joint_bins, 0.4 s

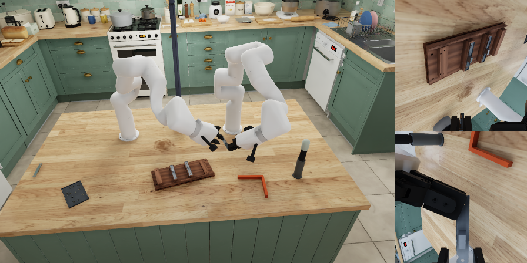R joints 58 27 -24 93 67 68 -8, 454 179 242, -30 71 -64, 10 -65 -76, 22. L joints 14 14 -28 111 44 93 -17, 482 251 213, -30 -71 -64, 30 -71 64, 3. Camera 1444 44 1028, -80 4 -60, 7 100 -3

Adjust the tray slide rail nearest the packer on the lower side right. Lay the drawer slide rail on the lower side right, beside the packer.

134 134 130 125 125 118 133 63 128 128 128 128 128 128 128 1
